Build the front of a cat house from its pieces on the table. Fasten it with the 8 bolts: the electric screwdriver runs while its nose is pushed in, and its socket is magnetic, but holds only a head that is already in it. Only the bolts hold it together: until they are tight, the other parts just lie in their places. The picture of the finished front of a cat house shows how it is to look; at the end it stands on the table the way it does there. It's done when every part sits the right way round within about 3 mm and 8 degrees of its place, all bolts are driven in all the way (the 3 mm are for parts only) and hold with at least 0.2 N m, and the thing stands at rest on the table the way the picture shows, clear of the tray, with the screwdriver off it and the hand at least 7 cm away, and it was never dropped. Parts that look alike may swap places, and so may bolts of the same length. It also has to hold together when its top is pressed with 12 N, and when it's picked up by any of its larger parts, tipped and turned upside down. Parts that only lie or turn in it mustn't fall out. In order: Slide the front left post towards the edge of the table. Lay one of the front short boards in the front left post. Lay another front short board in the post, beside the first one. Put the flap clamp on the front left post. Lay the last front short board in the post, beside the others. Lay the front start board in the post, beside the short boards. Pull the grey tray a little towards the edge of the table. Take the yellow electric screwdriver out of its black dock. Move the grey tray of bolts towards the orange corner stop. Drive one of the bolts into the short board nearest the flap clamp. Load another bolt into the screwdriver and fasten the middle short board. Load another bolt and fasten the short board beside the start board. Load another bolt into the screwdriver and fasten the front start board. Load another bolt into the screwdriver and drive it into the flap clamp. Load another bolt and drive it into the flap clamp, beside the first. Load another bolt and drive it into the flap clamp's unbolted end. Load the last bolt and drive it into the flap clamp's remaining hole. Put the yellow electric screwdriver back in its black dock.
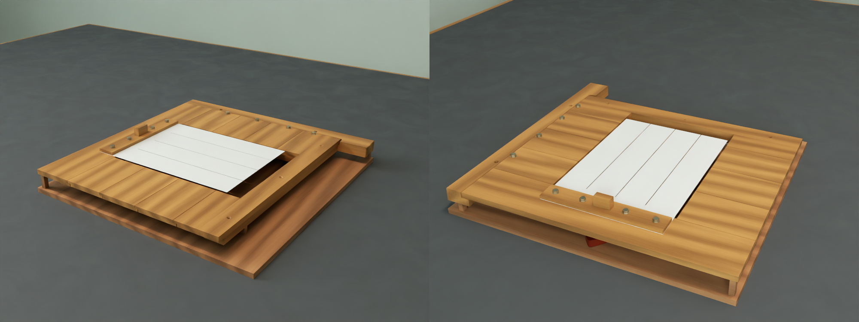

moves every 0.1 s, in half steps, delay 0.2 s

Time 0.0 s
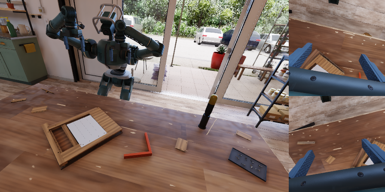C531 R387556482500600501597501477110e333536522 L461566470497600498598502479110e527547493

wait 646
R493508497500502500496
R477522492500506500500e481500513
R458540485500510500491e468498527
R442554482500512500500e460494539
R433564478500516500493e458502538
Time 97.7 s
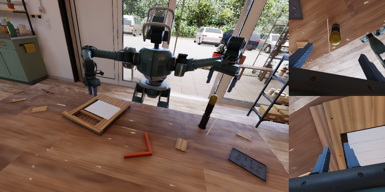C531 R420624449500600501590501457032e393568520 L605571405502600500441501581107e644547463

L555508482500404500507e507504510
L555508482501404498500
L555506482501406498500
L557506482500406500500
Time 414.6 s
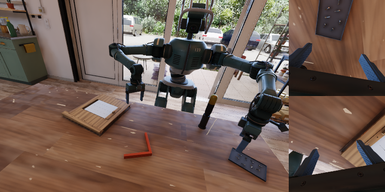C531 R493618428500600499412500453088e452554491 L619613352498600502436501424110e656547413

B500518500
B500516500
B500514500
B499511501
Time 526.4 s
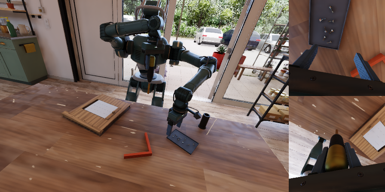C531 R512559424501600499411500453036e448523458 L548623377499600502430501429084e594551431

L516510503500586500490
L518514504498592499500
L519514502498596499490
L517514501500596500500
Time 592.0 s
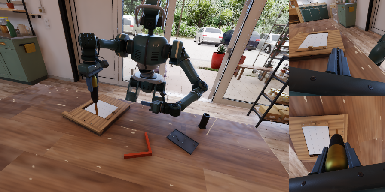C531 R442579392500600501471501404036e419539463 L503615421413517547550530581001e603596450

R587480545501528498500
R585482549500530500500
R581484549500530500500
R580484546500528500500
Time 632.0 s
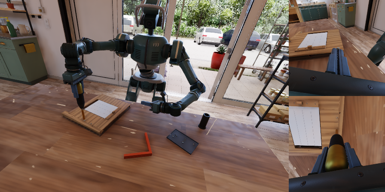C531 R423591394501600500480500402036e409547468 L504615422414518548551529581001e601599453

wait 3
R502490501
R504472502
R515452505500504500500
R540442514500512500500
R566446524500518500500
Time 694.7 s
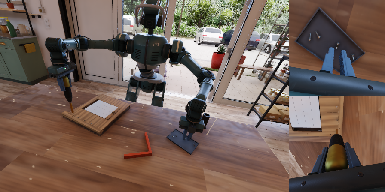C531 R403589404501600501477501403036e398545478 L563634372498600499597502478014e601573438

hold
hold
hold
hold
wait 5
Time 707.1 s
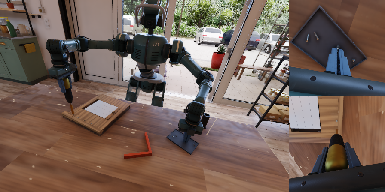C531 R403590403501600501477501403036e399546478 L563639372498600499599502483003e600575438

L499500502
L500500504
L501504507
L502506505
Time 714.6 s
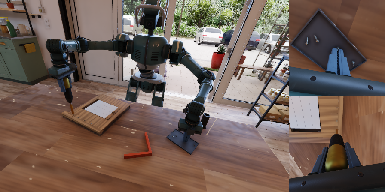C531 R403590403501600500477501403036e398548478 L563639373498600499599502483001e602574438

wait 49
R500500500
R500494500
R500492500
hold
hold
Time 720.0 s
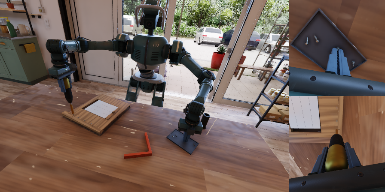C531 R403590403501600501477501403036e398548478 L563639373498600498599502483001e602574438

R501498498
R501502498
R500504500
R500502500
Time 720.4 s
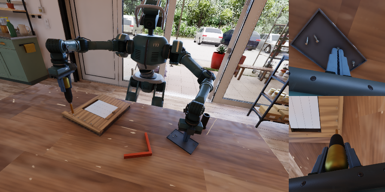C531 R403590403501600501477501403036e398548478 L563639373498600499599502483001e602574438

R500504500
hold
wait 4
Re501514498
hold
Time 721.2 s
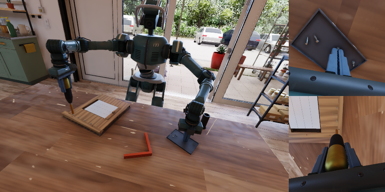C531 R403590403501600500477501403036e398548478 L563639373498600498599502483001e602574438

hold
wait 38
R500500500
R499496502
R499492502
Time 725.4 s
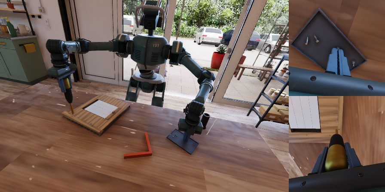C531 R403590403501600500477501403036e398549478 L563639373498600498599502483001e602574438

hold
hold
R501498498
R501500498
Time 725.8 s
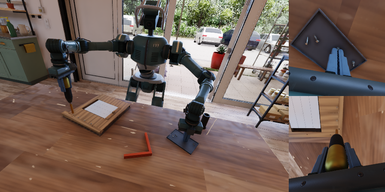C531 R403590404501600501477501403036e398549478 L563639373498600498599502483001e602574438

R500502500
R500504500
R500504500
hold
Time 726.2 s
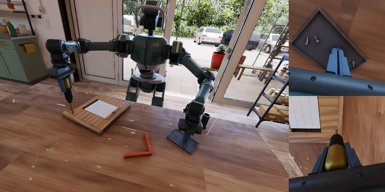C531 R403590403501600500477501403036e398549478 L563639373498600499599502483001e602574438

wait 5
R500498500
hold
hold
hold
L500498500
R500504500 L497482501
R500510500 L491464505503496504500
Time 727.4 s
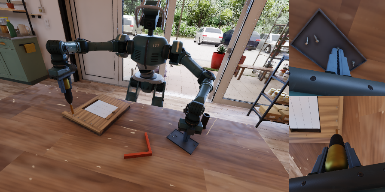C531 R403591403501600500477501403036e398550478 L563639373498600498599502483001e602574438

R499512502 L471454524509486513500
R499512502 L448454544518476524500
L431458558523472531500
R500510500 L423464565528470535500
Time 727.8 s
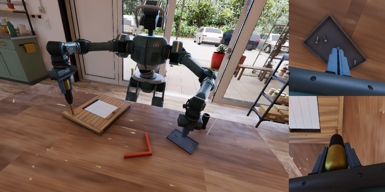C531 R403592404501600500477501403036e398550478 L559632376492600502599509490001e603572438

L419470570533468538500
L419474570538468538500
R500510500 L416478571544470538500
L416482571548470540500
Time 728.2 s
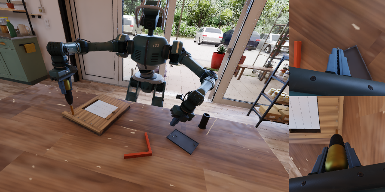C531 R403593404501600500477500403036e398551479 L544624389465592517593532516001e607574440

L415486573549472541500
R500510500 L417488569550474539500
L415482568553478538500
L418478566555482534500
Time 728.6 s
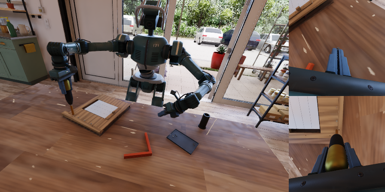C531 R403593404501600500477500403036e398551479 L527621403437569534575546547001e608581444

L425480566555484533500
L430484564554488532500
L444486549543492527500
L458488533529496518500
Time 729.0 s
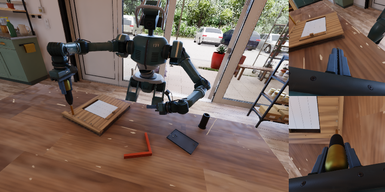C531 R403593404501600500477500403036e398551479 L511617416418535545557538573001e605592448

L480492515514498509500
L494498504505498503500
R498510499
L500502500
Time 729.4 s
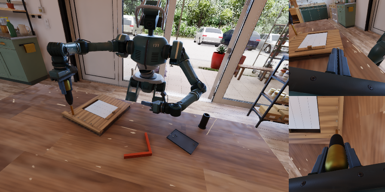C531 R403593404501600500477500403036e398551479 L504616422414517547550530581001e602599452

R500510500
hold
hold
hold
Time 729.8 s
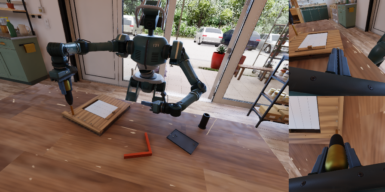C531 R403594403501600500477501403036e398551478 L504616422413517547550530581001e602599452

R499510502
hold
hold
hold
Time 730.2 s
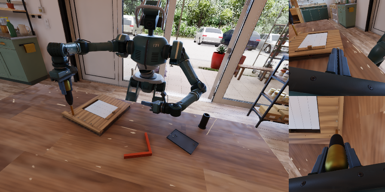C531 R403594404501600500477500403036e398551479 L504616422413517547550530581001e602599452

hold
R500510500
hold
hold
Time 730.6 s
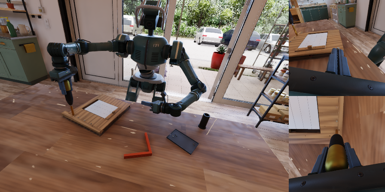C531 R403594404501600500477500403036e398551479 L504616422413517547550530581001e602599452

hold
hold
hold
hold
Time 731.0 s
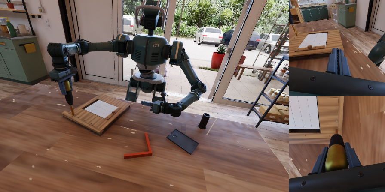C531 R403594404501600500477500403036e398551479 L504616422413517547550530581001e602599452

hold
hold
hold
hold
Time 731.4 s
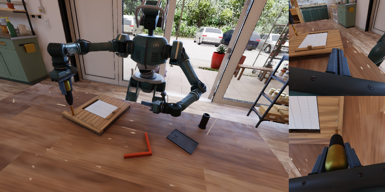C531 R403594404501600500477500403036e398551479 L504616422413517547550530581001e602599452

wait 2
R500502500
R500496500
R500496500500498500500
R500498500500496500500
R499498502500496500500
R499496502
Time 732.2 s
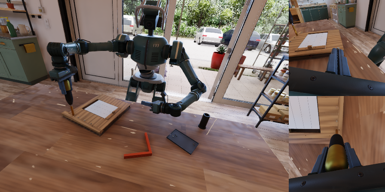C531 R403593403501600500477501403036e398551479 L504616422413517547550530581001e602599452

R501488503
R502480501502500501500
R502480501
hold
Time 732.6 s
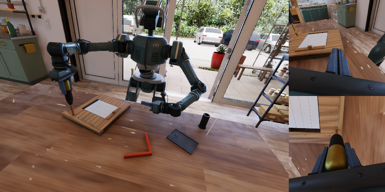C531 R403593404501600500479500402036e398551479 L504616422413517547550530581001e602599452

hold
hold
hold
hold
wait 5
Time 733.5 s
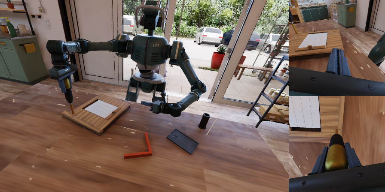C531 R403591404500600501479501402036e398550478 L504616422413517547550530581001e602599452

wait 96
R502492501
R502476501
R510460502500502500500
R533450509498508499500
R561450515500514500500
R582460519500518500500
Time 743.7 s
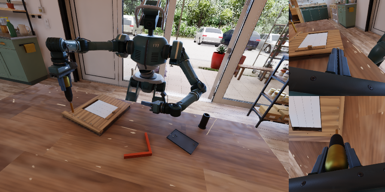C531 R403588404501600501479501402036e398548478 L504616422413517547550530581001e602599452

R595472518500520500500e506480496
R599480520500522500500
R601482521500524500500e513472491
R600484523500522500500
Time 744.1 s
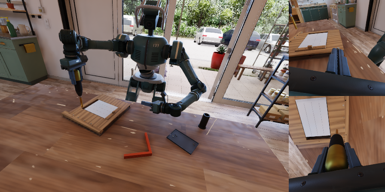C531 R419579407500600500467501406036e399545478 L504616422413517547550530581001e602599452

R598482522500522500500
R594484522500522500500e525480481
R594484522501524498500e528464482
R592484521500522500500
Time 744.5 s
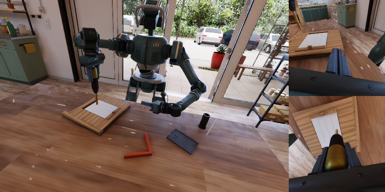C531 R439576412500600500452500412036e402541475 L504616422413517547550530581001e602599452

R593482519500522500500
R596482521500522500500
R598480522498522499500
R600484523498522499500e552476474
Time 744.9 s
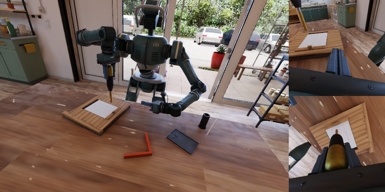C531 R459573417500600501438500421036e409535470 L504616422413517547550530581001e602599452

R600488523500522500500
R601488521500524500500
R600484518500522500500
R597484519500522500500
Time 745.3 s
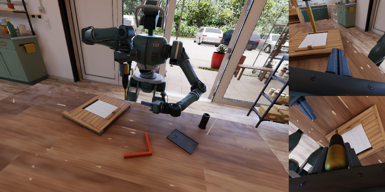C531 R480570422500600500426500432036e421530464 L504616422413517547550530581001e602599452

R586490518498520499500
R558504512498512499500
R532512506501506498500
hold
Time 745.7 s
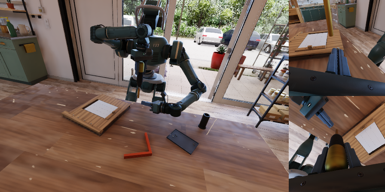C531 R497568425499600500418500443036e435527459 L504616422413517547550530581001e602599452

R502502501
hold
hold
hold
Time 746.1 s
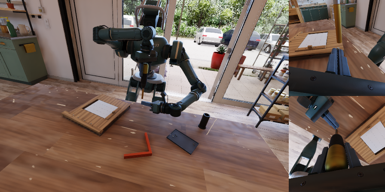C531 R504570426500600500415500447036e438527458 L504616422413517547550530581001e602599452

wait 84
R501498498
R502502492
R501506487
R502508490 L500498500
R502506496 L500500500
R500506500 L500498500
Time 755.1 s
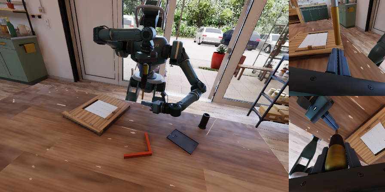C531 R504571425500600500415500447036e438528458 L504616422413517547550530581001e602599452

R499506502
R500502504
R502500505
R502500505
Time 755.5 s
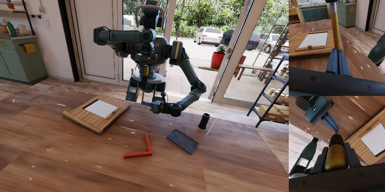C531 R504573425500600500415500447036e439529458 L504616422413517547550530581001e602599452

R502502505 L500498500504500497500
R503502504500500500500 L501498503513500491500
R504502502 L501498503522500486500
L501498503525500485500
